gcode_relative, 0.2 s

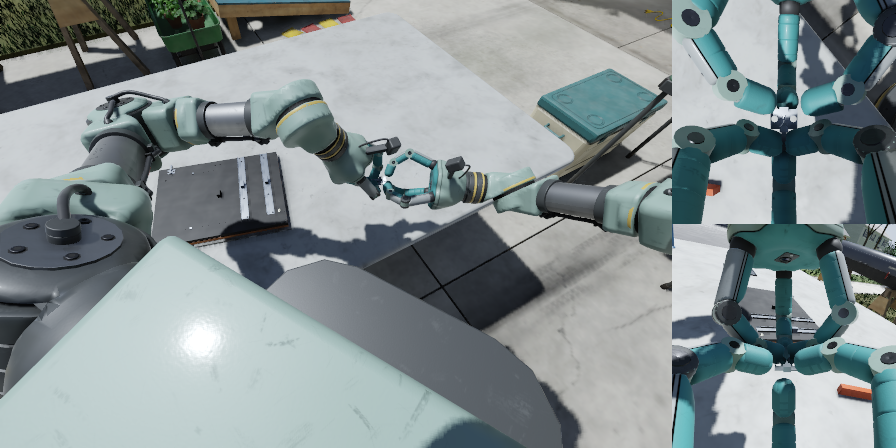R 457 141 917, -33 94 -10, 93 30 -23, 19, tips 0 -18 132, 15 9 132, -15 8 132. L 454 162 904, 41 -38 -83, -66 -75 1, 0, tips 0 8 133, 7 -4 132, -6 -3 132. Base. Head 30 59. Camera 85 36 1372, 45 26 -86, 50 -87 0

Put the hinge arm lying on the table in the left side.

T1 G91 G1 X5.8 Y-17.7 Z2.8 A0.0 B0.0 C0.0 S30.0
T1 M100 (thumb) 0.0 -4.5 0.0
T1 M100 (index) 4.1 2.0 0.0
T1 M100 (middle) -4.1 3.1 0.0
T2 G91 G1 X0.0 Y0.0 Z0.0 A0.0 B0.0 C0.0 S0.5
